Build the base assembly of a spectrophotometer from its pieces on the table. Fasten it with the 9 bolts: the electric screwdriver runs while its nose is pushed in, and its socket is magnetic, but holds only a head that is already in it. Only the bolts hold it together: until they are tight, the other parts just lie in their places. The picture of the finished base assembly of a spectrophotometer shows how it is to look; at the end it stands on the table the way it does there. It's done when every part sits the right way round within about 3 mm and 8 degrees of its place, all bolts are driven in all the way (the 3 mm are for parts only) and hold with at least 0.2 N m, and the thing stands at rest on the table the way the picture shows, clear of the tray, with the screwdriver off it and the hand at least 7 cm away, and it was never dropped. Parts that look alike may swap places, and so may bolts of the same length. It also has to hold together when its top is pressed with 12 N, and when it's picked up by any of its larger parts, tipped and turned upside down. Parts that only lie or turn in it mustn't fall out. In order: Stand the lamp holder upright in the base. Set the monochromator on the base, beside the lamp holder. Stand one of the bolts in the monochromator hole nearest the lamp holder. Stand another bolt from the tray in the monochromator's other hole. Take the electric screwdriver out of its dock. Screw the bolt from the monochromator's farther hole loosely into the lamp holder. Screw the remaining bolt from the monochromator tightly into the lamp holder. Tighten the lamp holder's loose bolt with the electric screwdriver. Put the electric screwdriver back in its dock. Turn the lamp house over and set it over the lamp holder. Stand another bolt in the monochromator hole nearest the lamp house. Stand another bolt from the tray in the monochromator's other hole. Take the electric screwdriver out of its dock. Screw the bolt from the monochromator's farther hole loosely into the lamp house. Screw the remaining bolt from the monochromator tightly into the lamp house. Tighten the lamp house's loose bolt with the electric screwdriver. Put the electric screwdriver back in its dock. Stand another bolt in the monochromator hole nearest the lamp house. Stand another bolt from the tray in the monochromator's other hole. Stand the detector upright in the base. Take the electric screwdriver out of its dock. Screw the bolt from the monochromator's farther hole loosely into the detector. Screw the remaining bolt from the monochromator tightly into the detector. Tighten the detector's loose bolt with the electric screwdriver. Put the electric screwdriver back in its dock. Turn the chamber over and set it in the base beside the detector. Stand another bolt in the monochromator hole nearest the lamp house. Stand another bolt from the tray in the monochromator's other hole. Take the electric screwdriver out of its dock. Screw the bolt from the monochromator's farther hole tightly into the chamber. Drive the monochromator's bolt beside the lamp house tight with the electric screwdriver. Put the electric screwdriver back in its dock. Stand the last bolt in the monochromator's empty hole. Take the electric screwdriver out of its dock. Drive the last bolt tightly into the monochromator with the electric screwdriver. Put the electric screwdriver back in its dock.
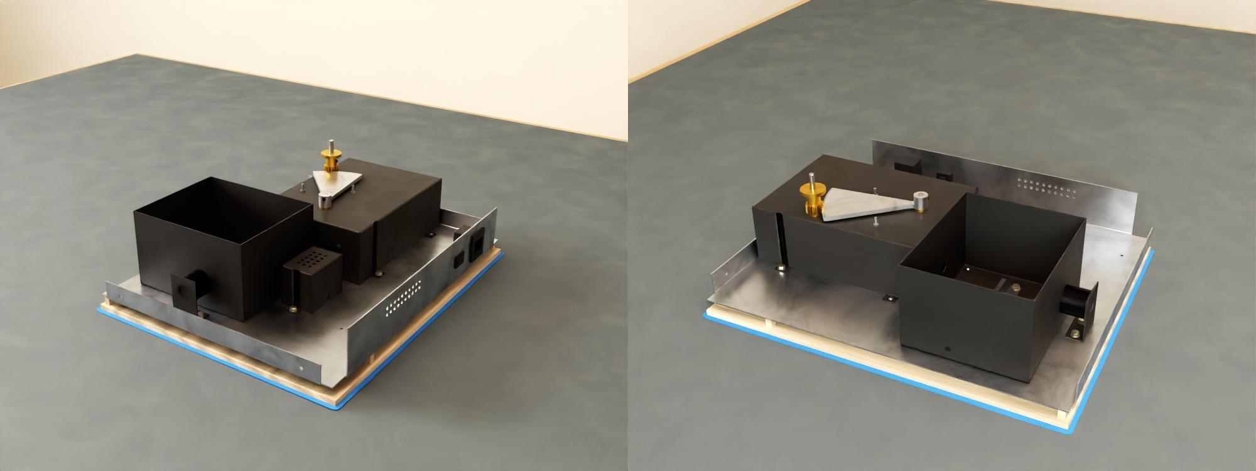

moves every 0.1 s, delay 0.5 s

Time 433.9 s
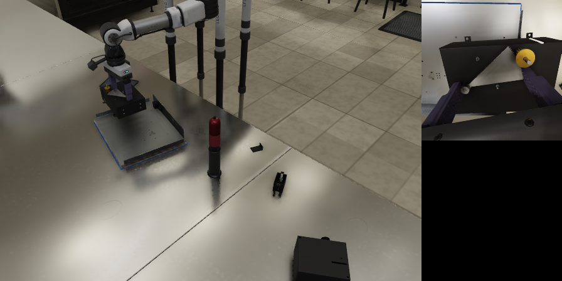C540 R419688533499600500430499572088e496621581

hold
hold
hold
hold
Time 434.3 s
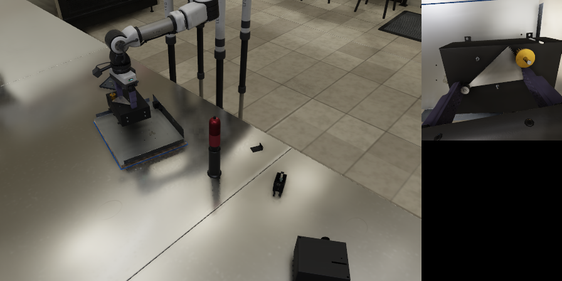C540 R423691527499600500435500576088e496622581

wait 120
R500500499
R501501499
R501505500500500499500
R501510500
R501513499
R501514499
R500511500
R500508500
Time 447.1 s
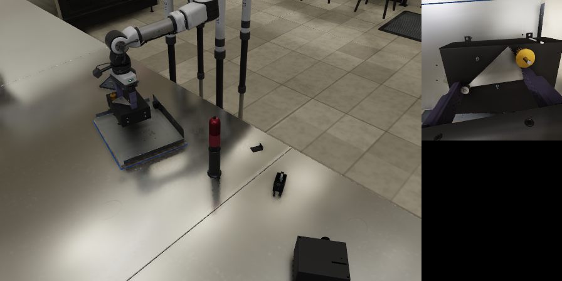C540 R423691527499600500434500575088e496623581

R500503500
R500500500
R500499500
hold
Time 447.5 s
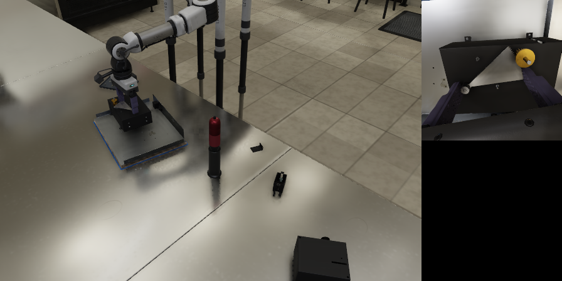C540 R424697527500600500434500575088e495625581

hold
hold
hold
hold
hold
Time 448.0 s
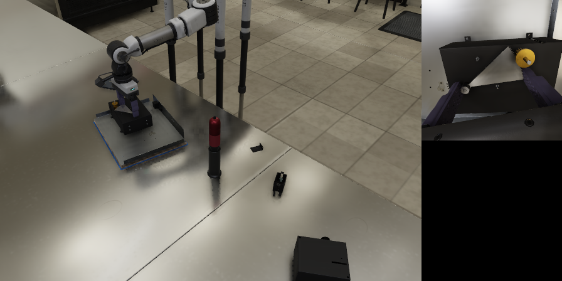C540 R424700527500600500434501575088e495627581

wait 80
R500498501501500500500
R500498502
R500499502
hold
hold
hold
hold
hold
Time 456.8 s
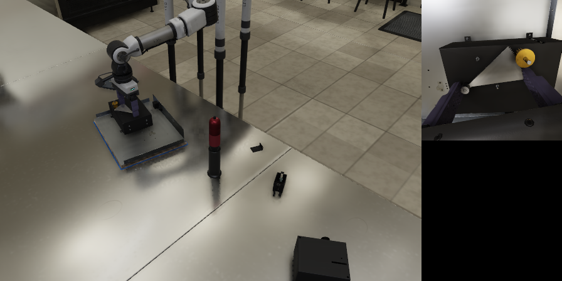C540 R424700527500600501434500575088e495627581

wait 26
R500498499
hold
hold
hold
R500499500
hold
hold
hold
